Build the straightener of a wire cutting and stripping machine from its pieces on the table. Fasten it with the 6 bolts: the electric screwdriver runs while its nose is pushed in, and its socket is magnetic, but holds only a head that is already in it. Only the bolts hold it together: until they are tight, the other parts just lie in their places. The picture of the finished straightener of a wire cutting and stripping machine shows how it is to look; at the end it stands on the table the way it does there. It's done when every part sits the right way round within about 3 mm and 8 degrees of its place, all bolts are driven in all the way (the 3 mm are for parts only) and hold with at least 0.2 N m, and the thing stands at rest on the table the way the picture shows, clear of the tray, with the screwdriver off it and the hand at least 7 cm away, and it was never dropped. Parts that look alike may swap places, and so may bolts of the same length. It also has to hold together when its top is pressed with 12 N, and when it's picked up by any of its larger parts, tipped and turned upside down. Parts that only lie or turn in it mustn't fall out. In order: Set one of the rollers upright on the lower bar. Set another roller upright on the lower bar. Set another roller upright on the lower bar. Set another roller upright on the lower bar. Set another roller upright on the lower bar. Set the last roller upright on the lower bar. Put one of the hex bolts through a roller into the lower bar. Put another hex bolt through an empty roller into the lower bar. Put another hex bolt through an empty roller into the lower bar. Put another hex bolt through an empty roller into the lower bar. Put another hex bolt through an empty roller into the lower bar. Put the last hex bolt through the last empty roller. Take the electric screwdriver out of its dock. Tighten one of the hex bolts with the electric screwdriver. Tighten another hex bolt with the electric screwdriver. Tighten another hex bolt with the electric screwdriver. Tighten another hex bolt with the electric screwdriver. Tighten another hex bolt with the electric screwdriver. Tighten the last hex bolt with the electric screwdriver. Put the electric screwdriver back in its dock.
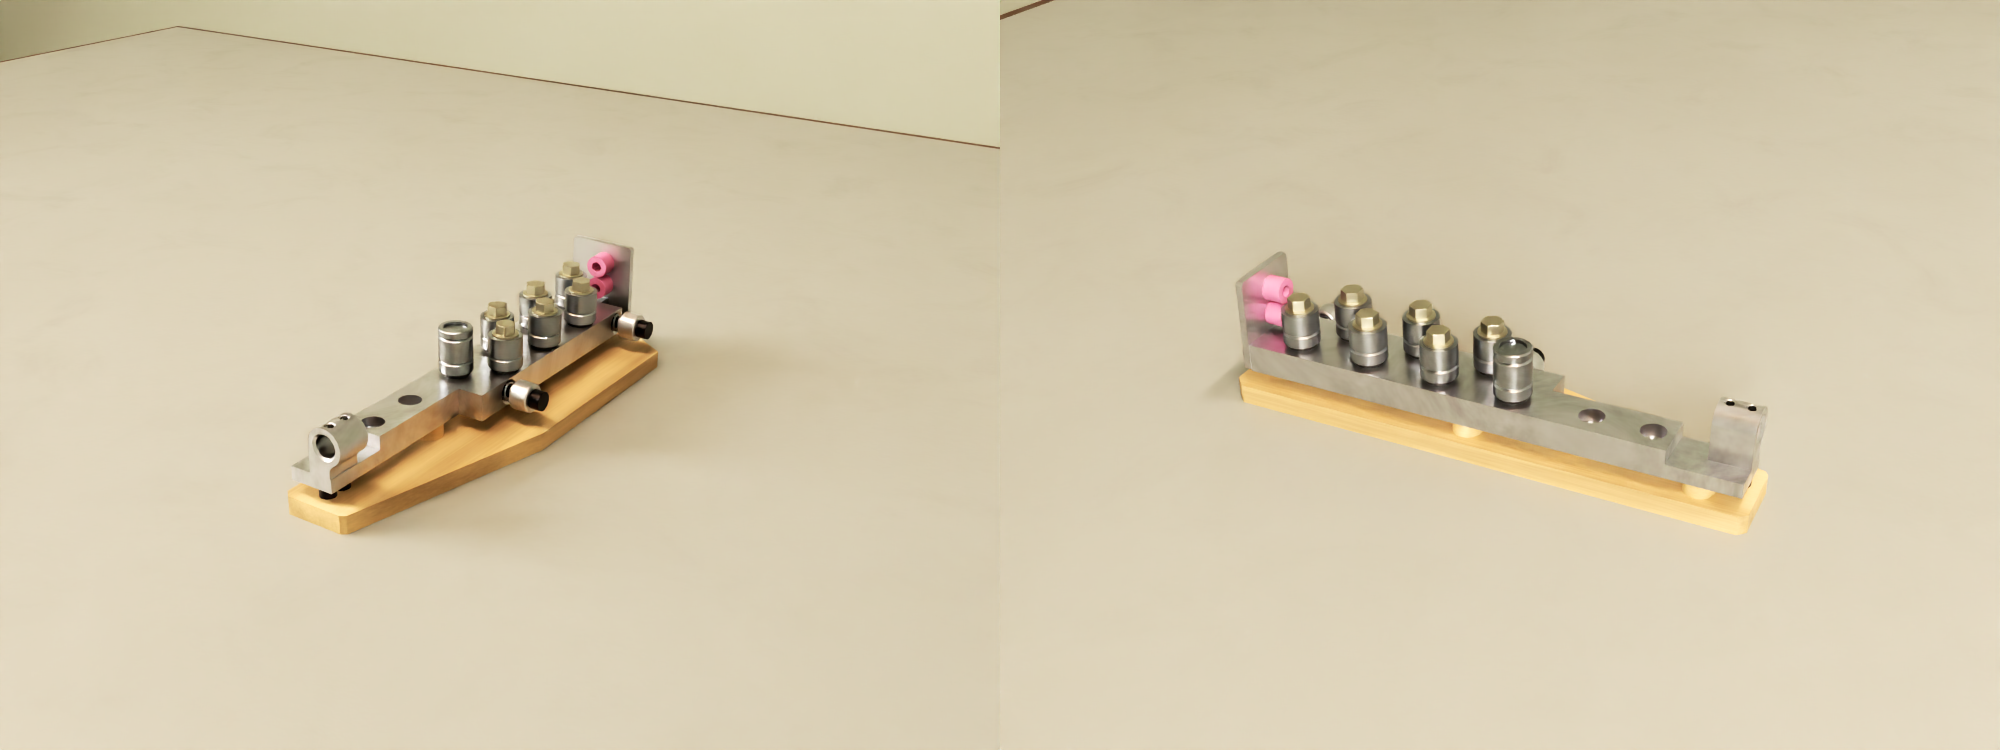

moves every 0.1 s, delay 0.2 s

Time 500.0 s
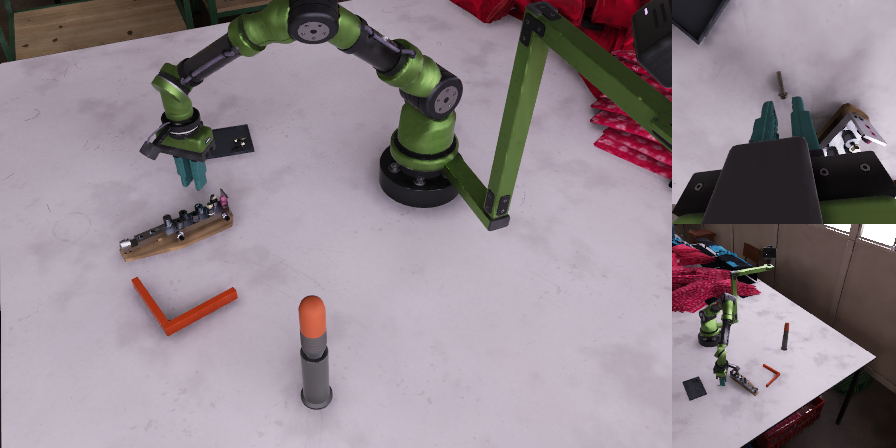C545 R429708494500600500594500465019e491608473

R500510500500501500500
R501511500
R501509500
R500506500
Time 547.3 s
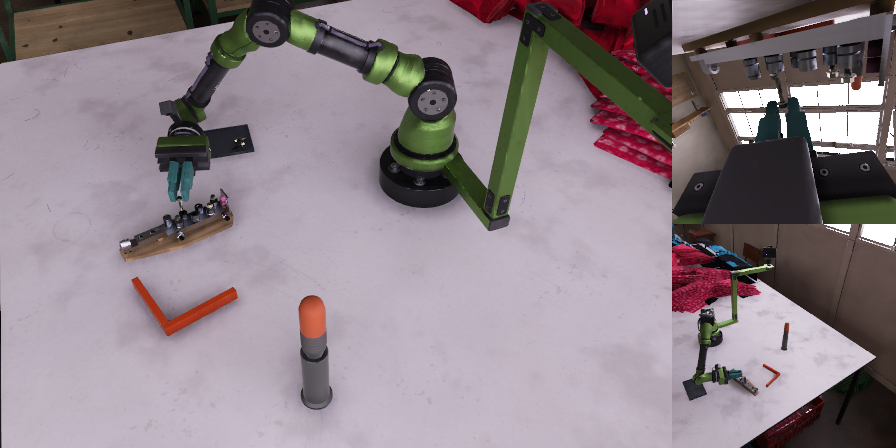C545 R427692467503513401600501504011e472626504

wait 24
R501502499
R501503499
R500503500
R499503500
R499504500
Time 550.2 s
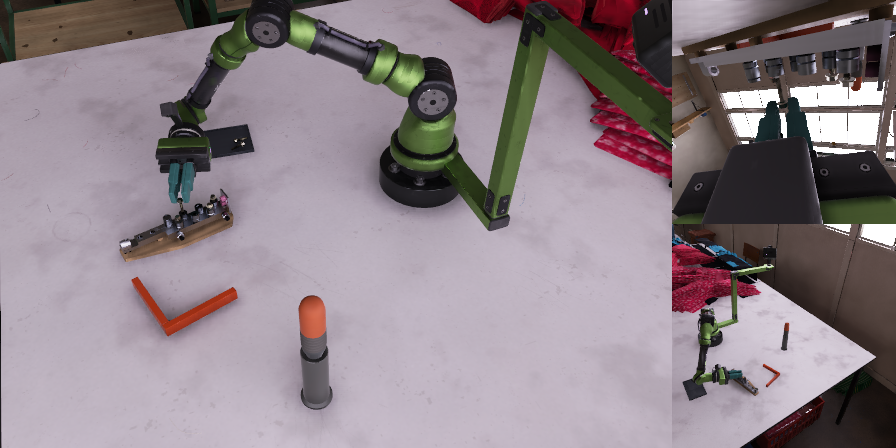C545 R428693467503513401600501504011e472626504

R500503500
R501504500
hold
hold
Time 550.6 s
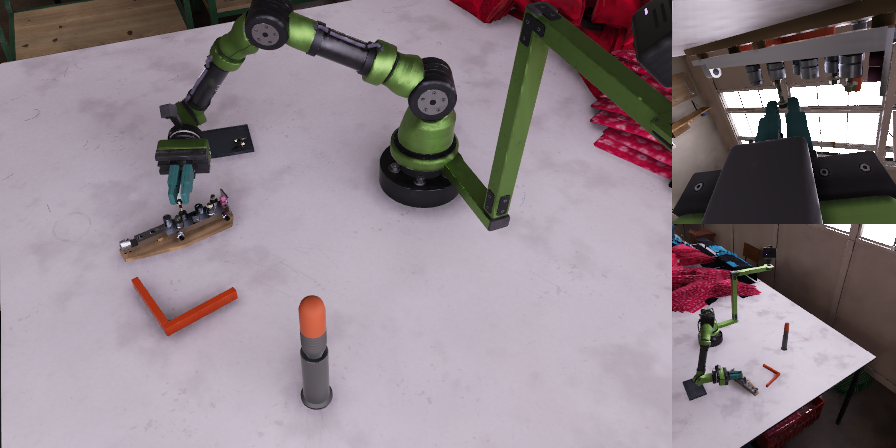C545 R427694467503512401600501504011e472627504

R501504500501500500500
hold
hold
hold
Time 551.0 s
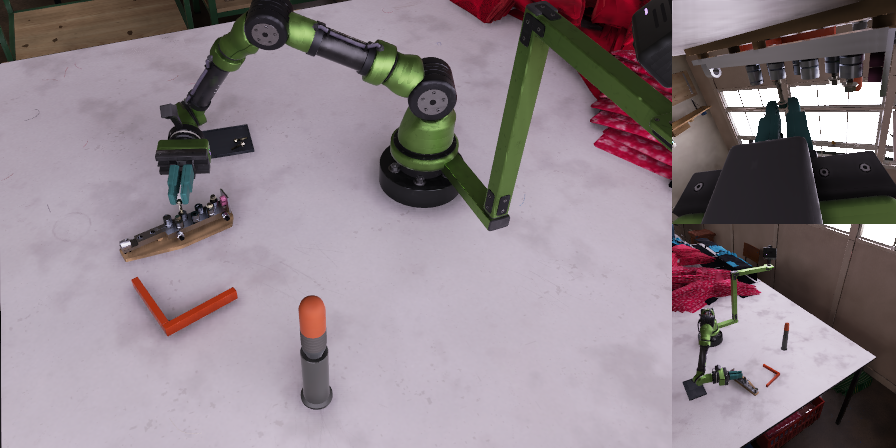C545 R427694467503512401600501503011e471627504

hold
hold
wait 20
R502503501
R502502501501500500500
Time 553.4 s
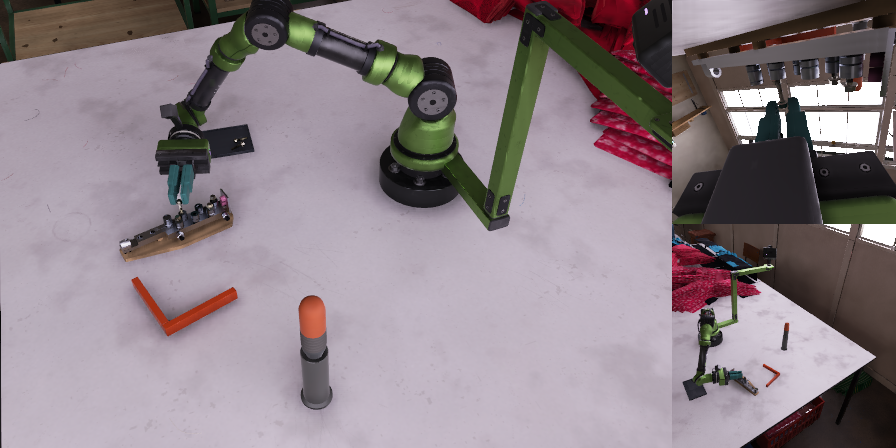C545 R427694467503512401600501503011e471627504

R501500501
R499498500
R500498499500500500500
R500500499
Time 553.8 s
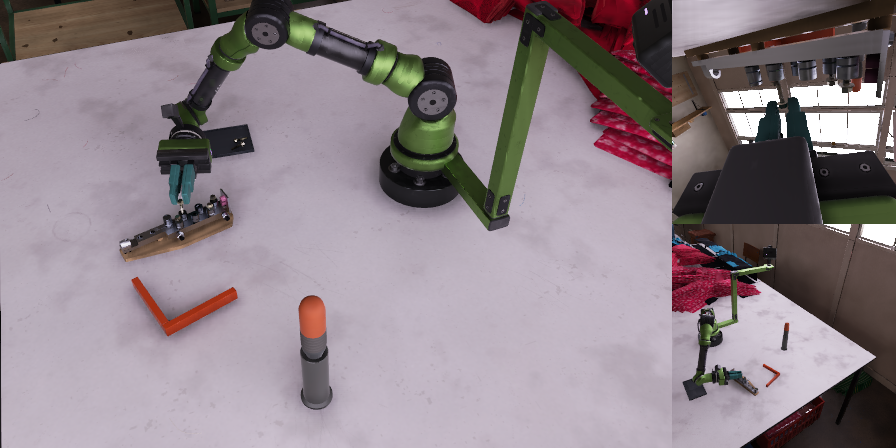C545 R428694467503513401600501503011e472627504

R500502500
R500503501
R500503501
R500502500
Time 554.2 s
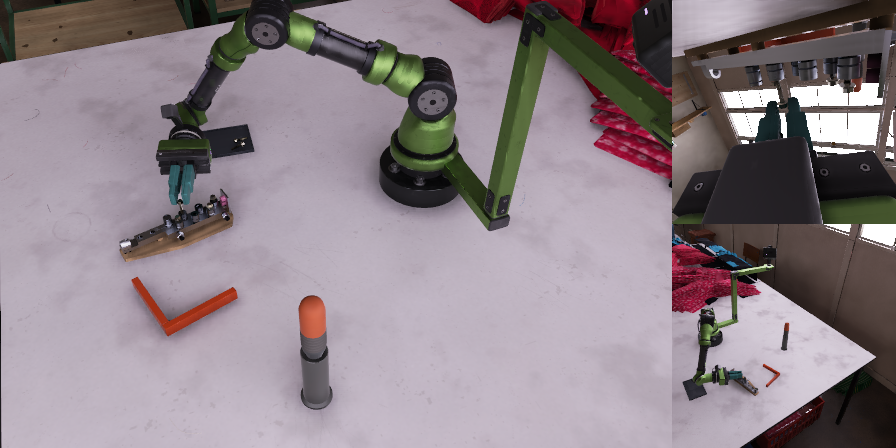C545 R428694467503512401600501503011e471627504

hold
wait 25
R500501499
R501503498502500498500
R501505498502500497500
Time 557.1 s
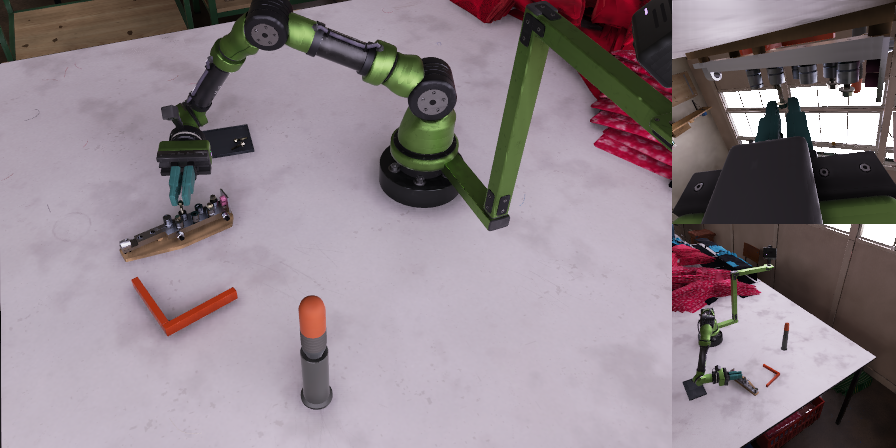C545 R428695467503512401600501503011e471627504

R500505500
R499506501
R500506500
R500505500
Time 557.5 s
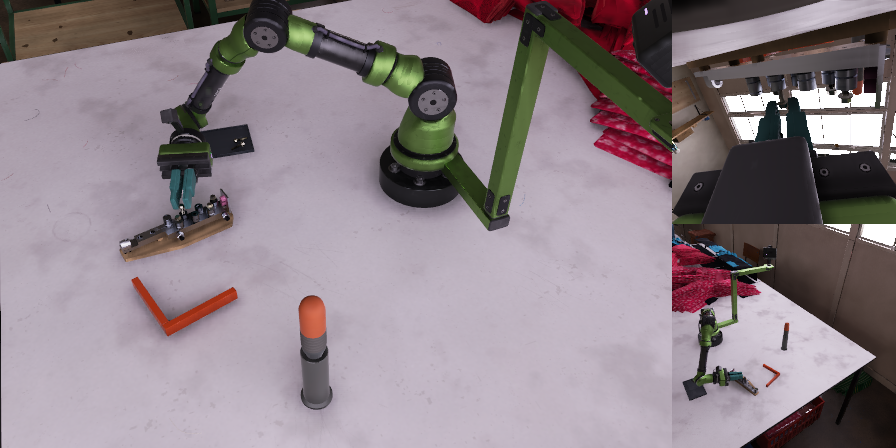C545 R428697466503514401600498503011e471628504

R500503500
R500502500
hold
hold
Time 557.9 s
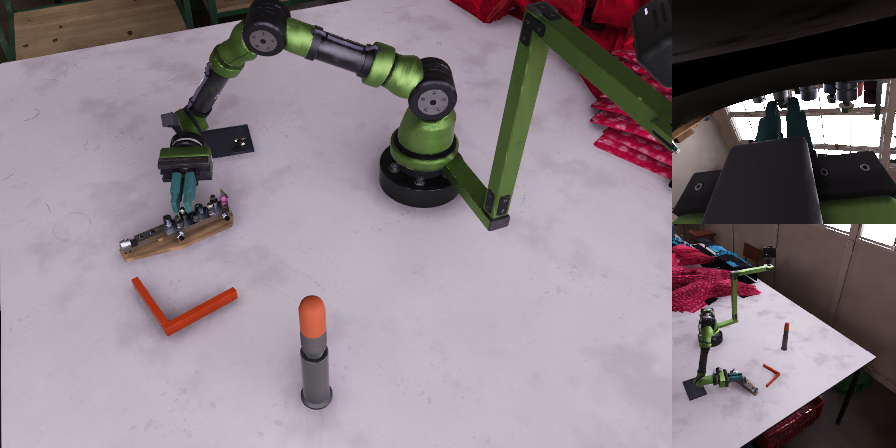C545 R428699467503514401600498503011e470630504

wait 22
R500501500501500500504
hold
hold
hold
hold
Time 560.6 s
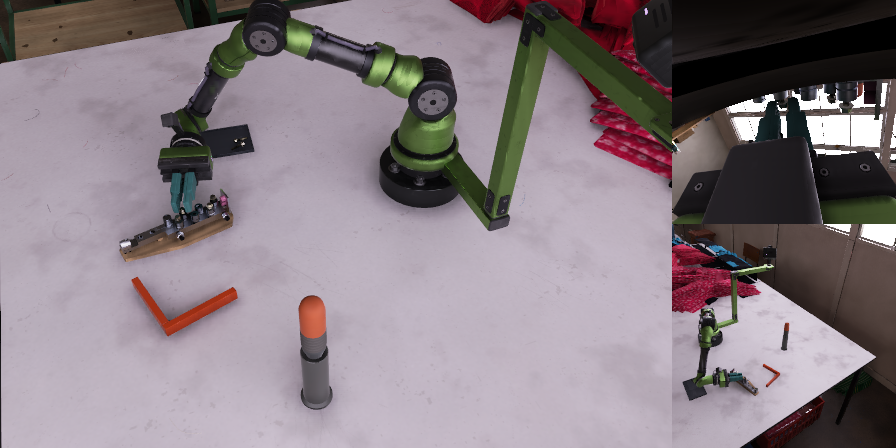C545 R428699467504514401600498503013e470630504

hold
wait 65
R500497501
R500494503
R500489505
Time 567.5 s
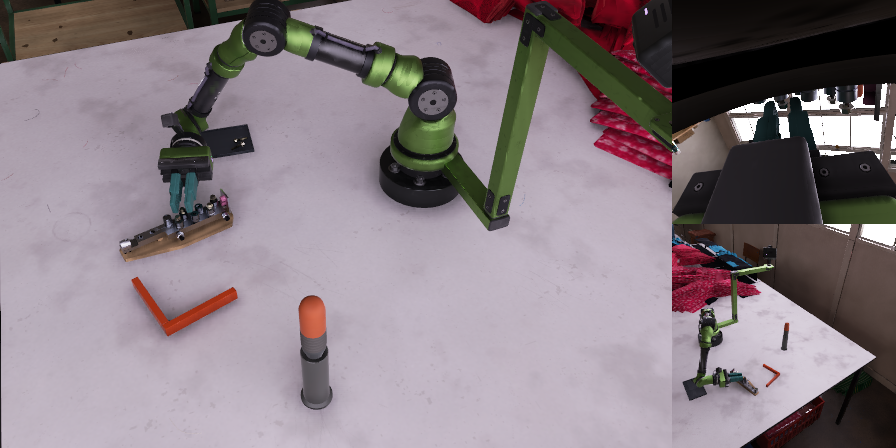C545 R428699467503515401600498503015e470630504

R500486508501501500500
R501486514504503500500
R503489520509505500500e511478495
R505492526514509500500
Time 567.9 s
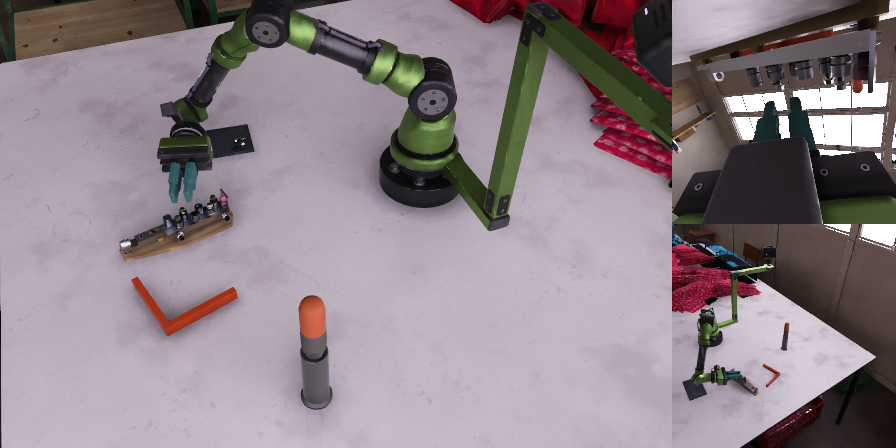C545 R428694470502516401600498502015e472626505

R508494531519511500495
R510496536522513498500
R511498538524515496500
R512500538525515495505
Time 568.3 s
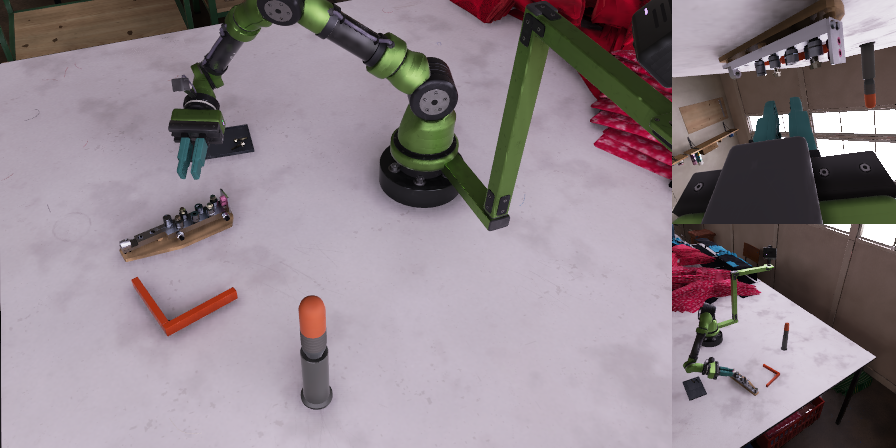C545 R431691482489539409599499487015e479614501

R512502537525515494500
R512504536524515492500
R512504535524515490500e518490474
R511505534523515489500
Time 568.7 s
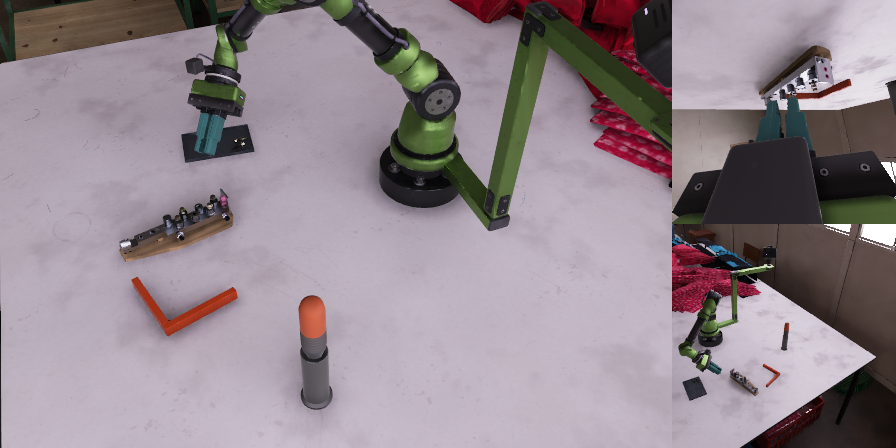C545 R436691498475570433593499464010e490602493

R512506534522515488500
R512507534522515487500
R511508533521516485500
R511509531520516484500
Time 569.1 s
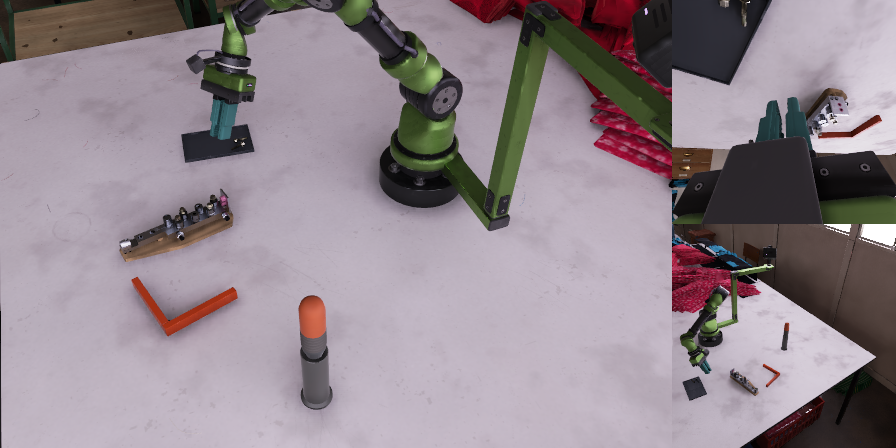C545 R442693514477591466582499443010e496600482

R511511531519515483500
R511514531517515482500
R510515530515514483500
R509514525512512486500
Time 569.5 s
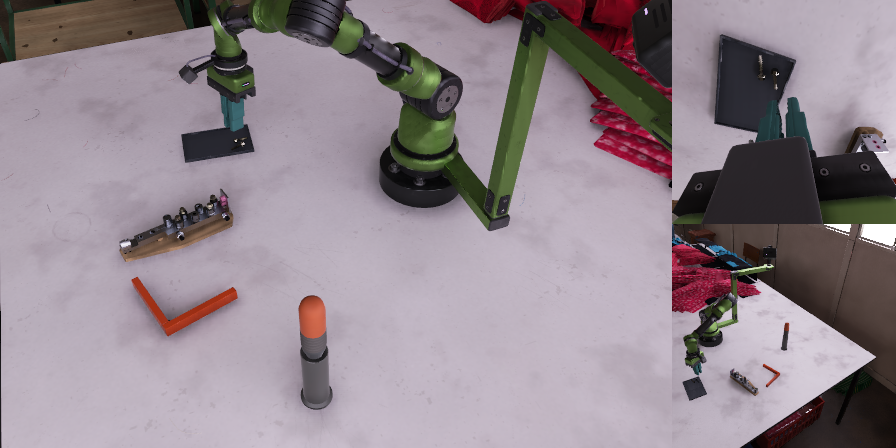C545 R447697527498600497566500425010e492608471

R506512517509509489500
R504511510505505493500e487522498
R503511505502502496500
R501509502501501499500
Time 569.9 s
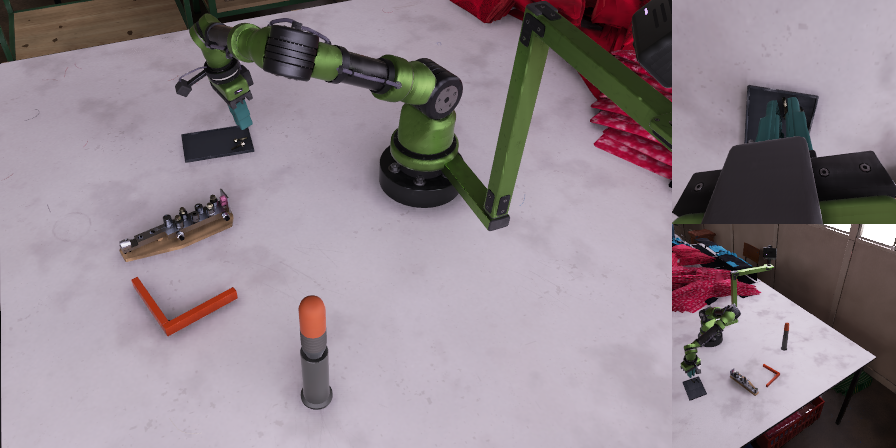C545 R451703537518598512553500415010e482622468

R500506500
hold
hold
hold
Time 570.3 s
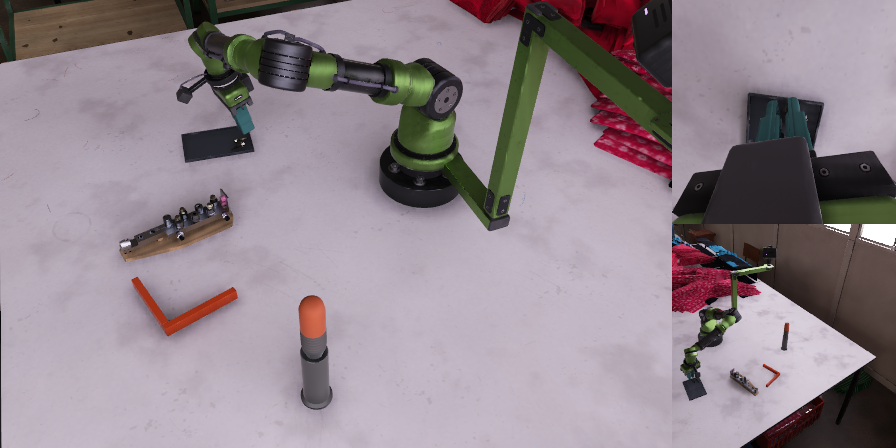C545 R451706538520597513552500415010e480627468

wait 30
R500501500
R500502500
R500503500
R500504499
R499505499
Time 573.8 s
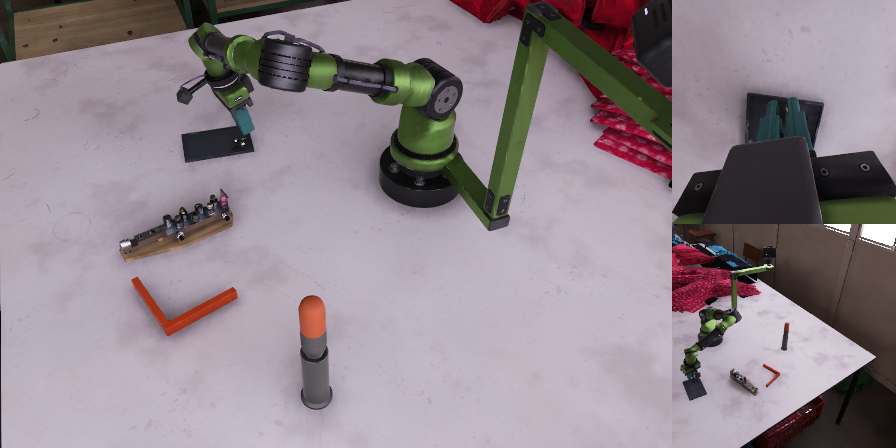C545 R451707537520597513552500415010e480627468

R499506499
R500506500
R501505500
R501505500
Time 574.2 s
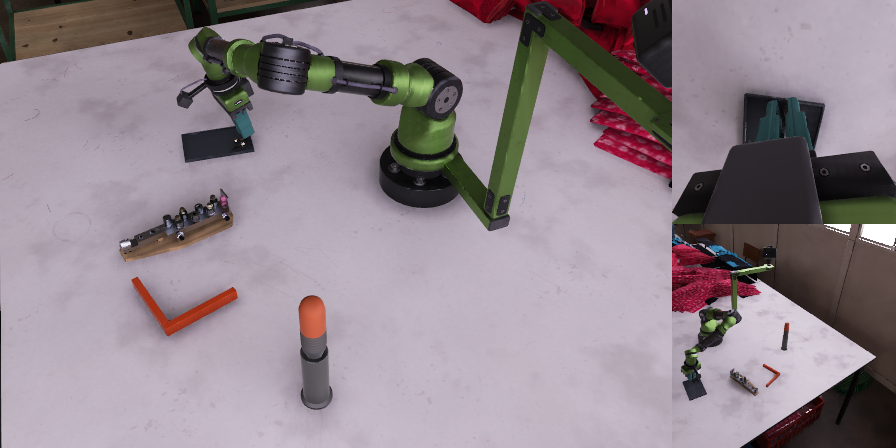C545 R451709537520597513552500415010e479628468

R500505500
R500504500
hold
hold
